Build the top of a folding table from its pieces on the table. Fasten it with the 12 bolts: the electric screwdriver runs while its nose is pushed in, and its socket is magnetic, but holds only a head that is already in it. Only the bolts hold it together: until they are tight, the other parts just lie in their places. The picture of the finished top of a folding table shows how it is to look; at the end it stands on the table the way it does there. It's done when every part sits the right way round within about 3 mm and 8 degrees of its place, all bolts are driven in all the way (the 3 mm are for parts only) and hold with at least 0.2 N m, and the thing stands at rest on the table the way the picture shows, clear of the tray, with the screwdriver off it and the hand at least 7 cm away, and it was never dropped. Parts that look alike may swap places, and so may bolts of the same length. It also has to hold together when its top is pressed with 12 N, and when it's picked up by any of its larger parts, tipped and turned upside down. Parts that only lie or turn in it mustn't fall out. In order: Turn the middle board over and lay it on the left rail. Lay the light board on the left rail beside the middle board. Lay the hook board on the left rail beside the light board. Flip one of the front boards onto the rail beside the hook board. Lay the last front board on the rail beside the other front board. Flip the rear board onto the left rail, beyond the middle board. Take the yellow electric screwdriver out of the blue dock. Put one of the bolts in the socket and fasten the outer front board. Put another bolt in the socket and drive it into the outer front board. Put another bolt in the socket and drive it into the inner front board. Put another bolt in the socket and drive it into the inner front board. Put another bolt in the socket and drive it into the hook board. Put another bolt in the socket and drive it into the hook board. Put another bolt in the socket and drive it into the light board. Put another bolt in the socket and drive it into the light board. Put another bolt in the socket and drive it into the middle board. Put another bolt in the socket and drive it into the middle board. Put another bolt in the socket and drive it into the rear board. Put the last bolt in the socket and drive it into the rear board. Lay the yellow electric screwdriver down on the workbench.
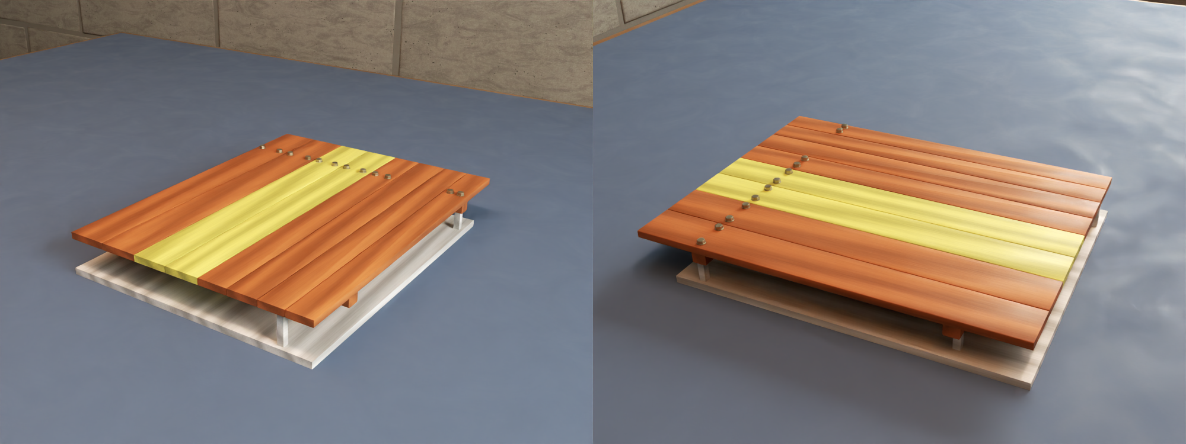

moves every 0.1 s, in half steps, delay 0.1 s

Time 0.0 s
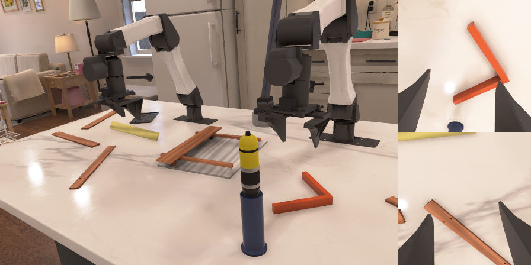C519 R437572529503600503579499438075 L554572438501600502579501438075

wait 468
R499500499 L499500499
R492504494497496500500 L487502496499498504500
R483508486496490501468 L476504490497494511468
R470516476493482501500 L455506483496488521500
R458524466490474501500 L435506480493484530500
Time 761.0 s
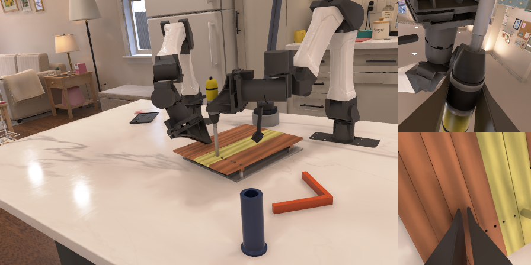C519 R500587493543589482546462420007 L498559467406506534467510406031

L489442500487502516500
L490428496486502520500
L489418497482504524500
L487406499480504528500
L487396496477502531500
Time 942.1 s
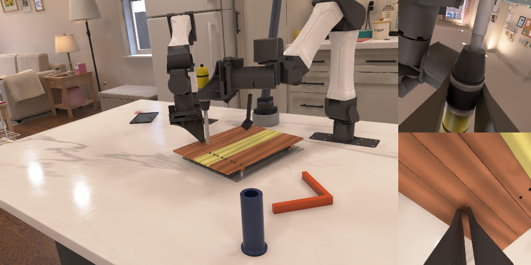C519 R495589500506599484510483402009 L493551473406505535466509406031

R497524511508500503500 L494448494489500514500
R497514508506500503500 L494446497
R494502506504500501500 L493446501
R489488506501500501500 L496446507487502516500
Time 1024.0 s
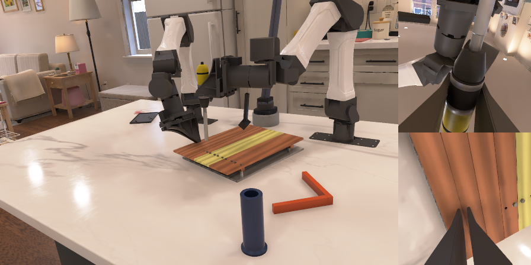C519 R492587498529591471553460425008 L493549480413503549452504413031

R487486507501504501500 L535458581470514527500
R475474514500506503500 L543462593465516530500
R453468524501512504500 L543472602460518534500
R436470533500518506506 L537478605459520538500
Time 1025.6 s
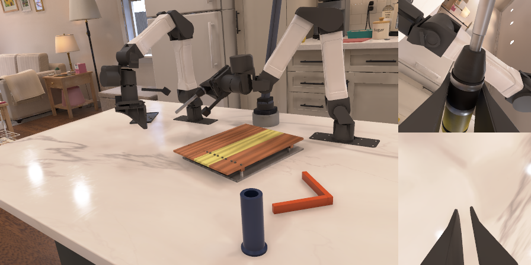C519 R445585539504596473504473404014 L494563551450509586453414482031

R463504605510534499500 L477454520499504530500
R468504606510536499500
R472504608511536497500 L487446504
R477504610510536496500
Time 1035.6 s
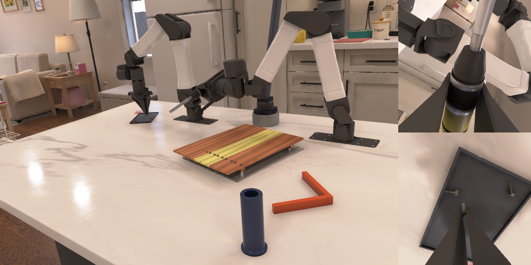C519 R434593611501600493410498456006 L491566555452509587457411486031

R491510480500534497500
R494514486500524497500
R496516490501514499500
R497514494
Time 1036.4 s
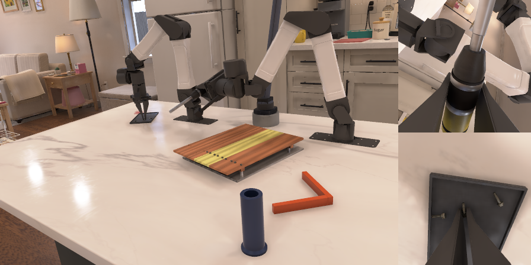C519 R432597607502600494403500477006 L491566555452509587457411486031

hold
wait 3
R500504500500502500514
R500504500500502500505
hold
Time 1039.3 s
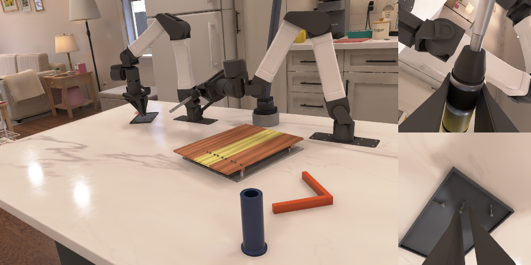C519 R433592604501600494431496428011 L491566555452509587457411486031

R499498499499400507500
R499500499499400507500
R499500499497400506500
R500498500497400506503
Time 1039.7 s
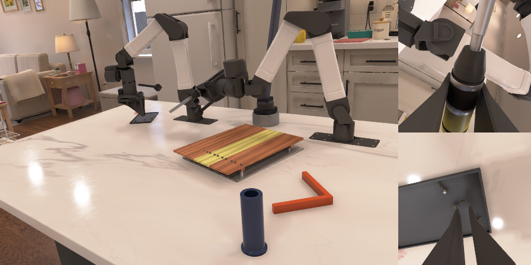C519 R433592604501600494493494400011 L491566555452509587457411486031

R500498500499400507500
R501498499499400507497
R503498497497400506500
R501500499497400506500
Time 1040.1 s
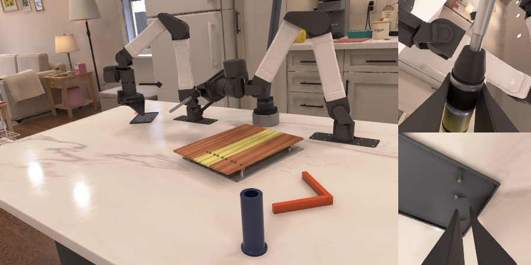C519 R433592605501600494559494419011 L491566555452509587457411486031

R501500499497400506500
R504500496497400506500
R503500497499400507500
R504500499497408506500
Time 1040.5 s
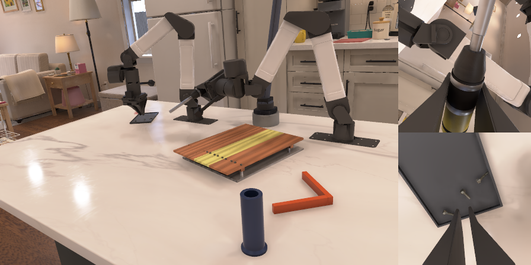C519 R432592605501600494597498476011 L491566555452509587457411486031

R507500499497426503500
R507504499500450500500
R510512501500474497500
R513516507503492494500
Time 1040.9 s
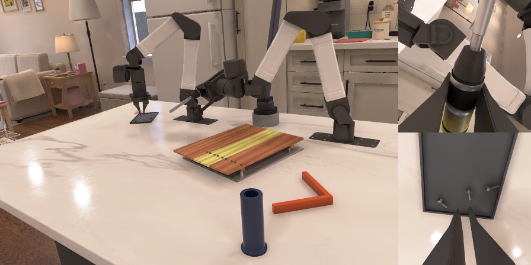C519 R432592605502600494598500521011 L491566555452509587457411486031

R510516507
R507512507501500496500
R504508504
hold
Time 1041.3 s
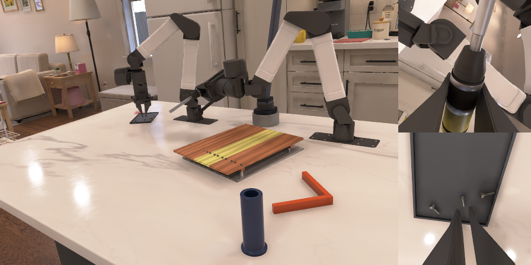C519 R434595606504600494597497522011 L491566555452509587457411486031

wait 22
R500506500
R500510500
R499512501
R499514501
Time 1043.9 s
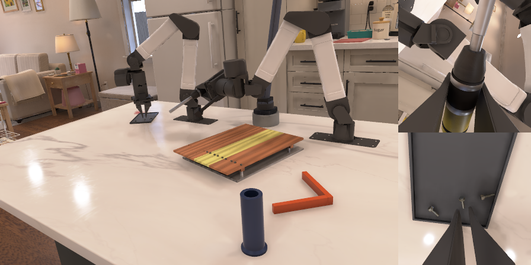C519 R434596605505600494597497523011 L491566555452509587457411486031

R499514501
R501512501
R501508501
hold
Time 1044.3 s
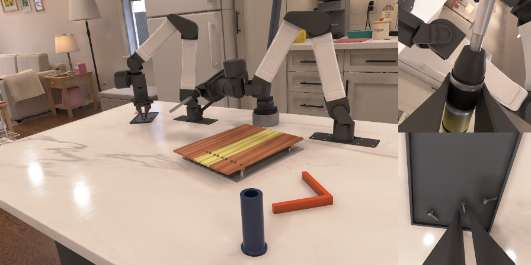C519 R434598606505600494597497523011 L491566555452509587457411486031

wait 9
R500504500
R500506500
R500510500
R500510500
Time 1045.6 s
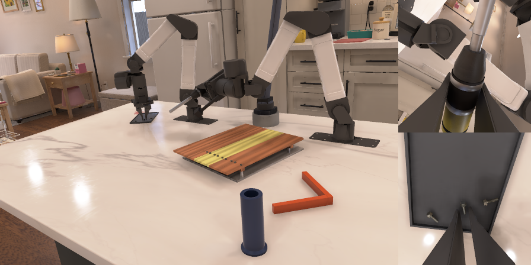C519 R434598605505600494597497523011 L491566555452509587457411486031

hold
R500506500500500500497
hold
hold
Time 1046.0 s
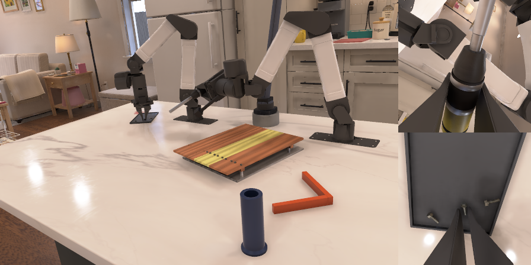C519 R433599605504600494597497523005 L491566555452509587457411486031

R503506500500500497497
hold
hold
hold
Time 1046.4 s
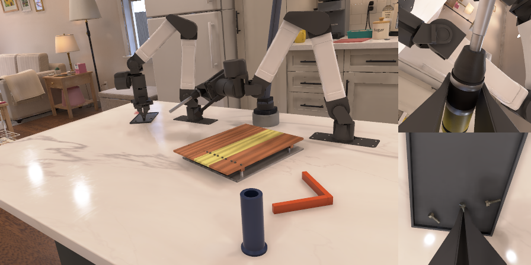C519 R433599605504600494597497523002 L491566555452509587457411486031

R503506500
R503506500500500497505
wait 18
R503502500
R503498500
R503492500500500500500
R499482499
R496472490497504500500
R496466482494512500500
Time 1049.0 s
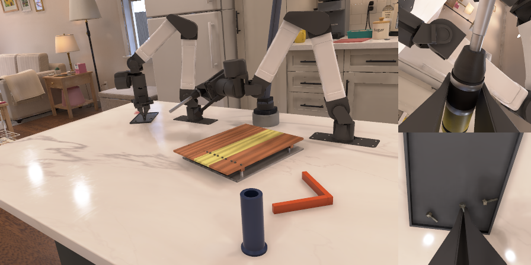C519 R434597605505600494597496523002 L491566555452509587457411486031

R500466463489520497500
R506466446484530493500
R511468426480540486500
R517470412477546480500
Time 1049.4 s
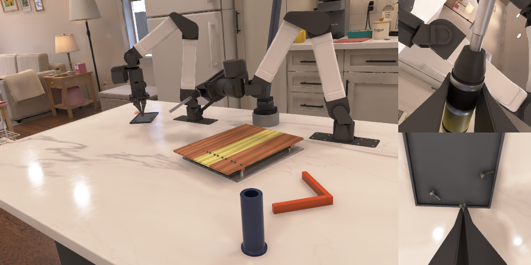C519 R434591599506599487599495510002 L491566555452509587457411486031

R521474400476550473500
R527474394477552469500
R531474390479550465500
R537474390482548462500
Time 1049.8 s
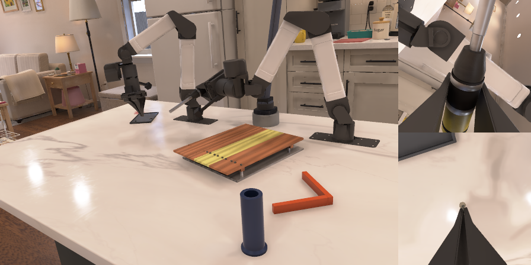C519 R438586580514594468595478479002 L491566555452509587457411486031

R542474392484546456500
R547474400489544452500
R547474405491540449500
R547474408494538446500
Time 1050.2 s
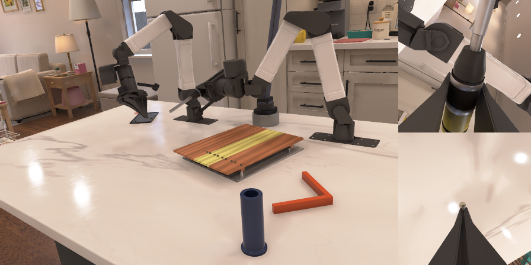C519 R445581559527583452574450455002 L491566555452509587457411486031

R545476412497534446500
R542478421500530449500
R541480436501524456500
R540480452501520465500
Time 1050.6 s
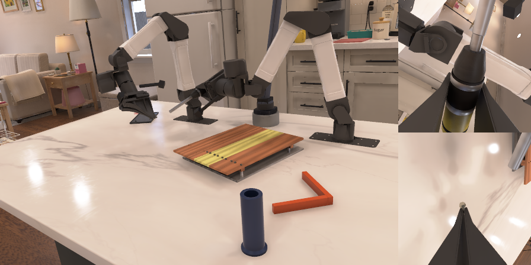C519 R455576543542570442539428442002 L491566555452509587457411486031

R535484470503512475500
R533488484503508483500
R523490494500504492500
R516490501
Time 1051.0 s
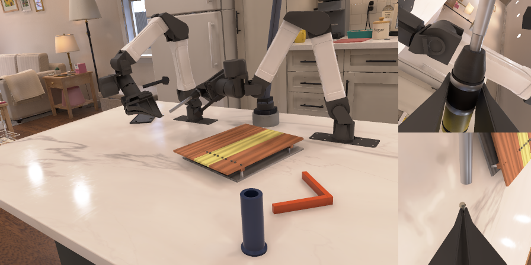C519 R462573536549562439519424438002 L491566555452509587457411486031

hold
hold
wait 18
R506498500
R508498503
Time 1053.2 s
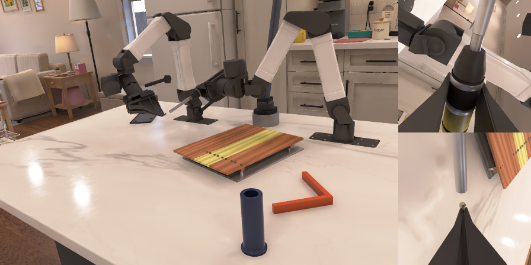C519 R463572536549562438518424438002 L491566555452509587457411486031

R511498506
R514498506500500500500
R516496504
R511496506
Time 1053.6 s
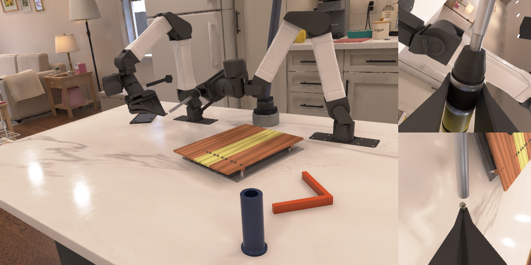C519 R465572537549562438517424438002 L491566555452509587457411486031

R506498503
hold
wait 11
R504500501
R508498503
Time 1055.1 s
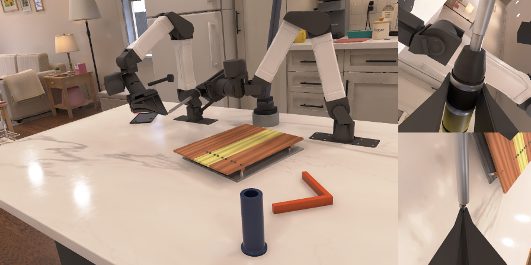C519 R466572537549562438517424438002 L491566555452509587457411486031

R508498503
R507498501
R510496504501500496500 L486450500503498523500
R514494506503500492500 L484452496503496520500
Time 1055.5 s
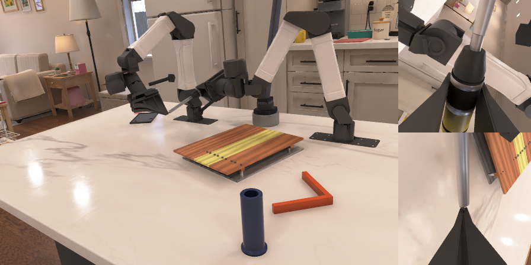C519 R466572538549562438518424438002 L491566555452509587457411486031

R514492503 L484454499
R513488499501500493500 L486458500501498518500
R513486499500500492500 L487460501
R514484497 L487464501501498516500
L484460496
R514488500503500492500 L483456494501496518500
L486458497
hold
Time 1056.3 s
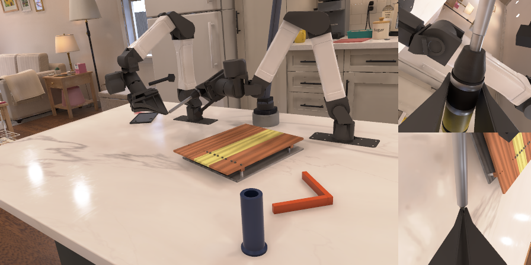C519 R466571537549562438517424438002 L491566555452509587457411486031

hold
hold
hold
L486456497
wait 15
R516488501503500489500 L484456496503496520500
R516488501507504487500
R514490503511506483500 L486454494
R516490504513508479500 L484454493500496520500
R514492506516510479500
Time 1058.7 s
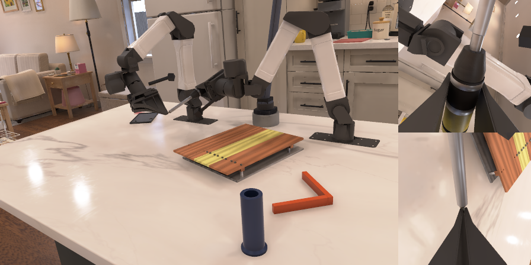C519 R466572538549563439514426434002 L491566554451509587457411485031

R514492506518508479500 L483454492500496520500
R517492506521504484500 L483452492496498518500
R517492508523498491500 L482452490493498516500
R518492507525492497500 L480450489490500516500
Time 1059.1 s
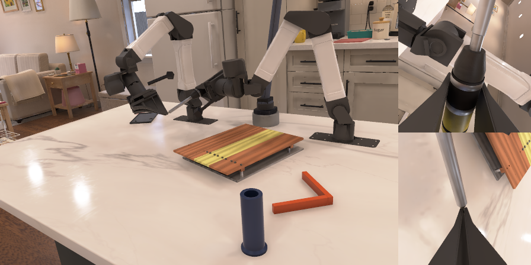C519 R466572538549566444507433426002 L491566555453512587456411488031

R518492507525490500500 L480448489489500514500
R521492507527490501500 L480446489487502516500
R521492510528488500500 L482444490487502516500
R521492510528488500500 L480442492489502517500
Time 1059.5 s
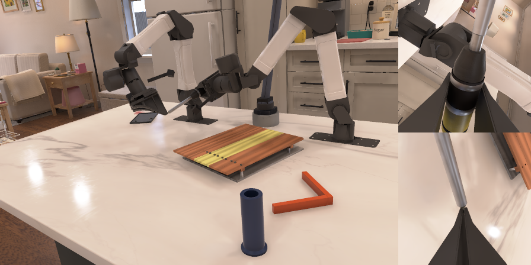C519 R466572538547578458517445418002 L492566555458522588452412499031

R523492511528488500500 L477442492489502517500
R520492511530488501500 L477442492487504518500
R521492510530488501500 L477442492487504518500
R520492511528488503500 L476440493487504518500
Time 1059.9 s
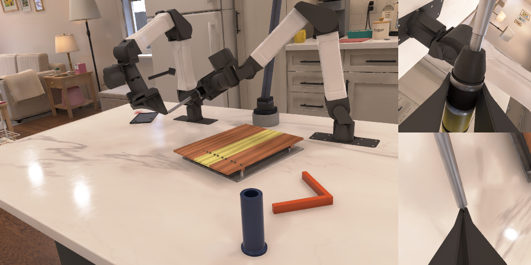C519 R467572539544586475527461412002 L493566554464532587447416509031

R520492511528488503500 L475440494490504518500
R518492513528490503500 L473440493490504518500
R518492513527490501500 L472444492490504521500
R517492514521494499500 L467444493493502524500
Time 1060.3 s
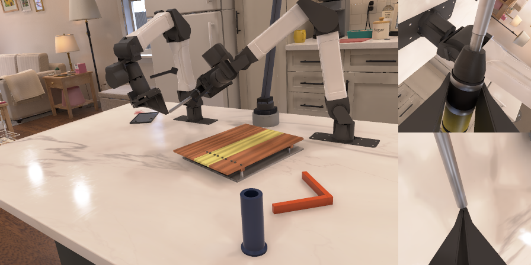C519 R467572539538592492537477410001 L494566554470542586443420519031

R518494513 L465446493
R520492514507502490500 L460448492501496530500
R520492514503504486500 L459448490504494533500
R521492513500504486500 L459448490504494533500
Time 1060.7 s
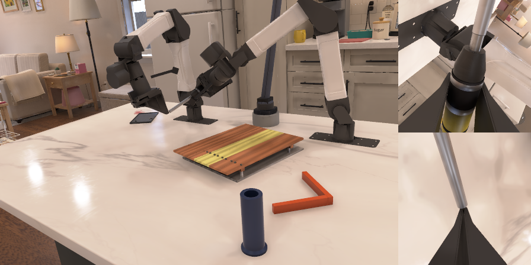C519 R467572539537593496538481409002 L494566554471543586442421520031

R521490513499504487500 L462448490504494533500
R516492510499502490500 L469448497504498530500
R510494504499502493500 L476450501506500525500
R503498497496502499500 L484448507507504521500
